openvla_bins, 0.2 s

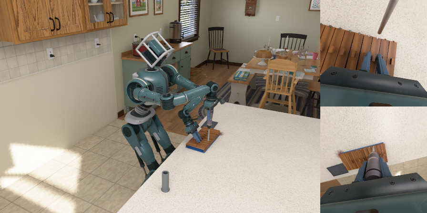R 322 69 1757, 0 92 39, -54 33 -77, 32. L 267 230 1864, 50 86 3, -52 33 -78, 18. Base. Camera 985, 0 -92 -39

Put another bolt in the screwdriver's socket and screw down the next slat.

128 128 128 128 128 128 0 127 124 127 128 128 128 32 128 128 128
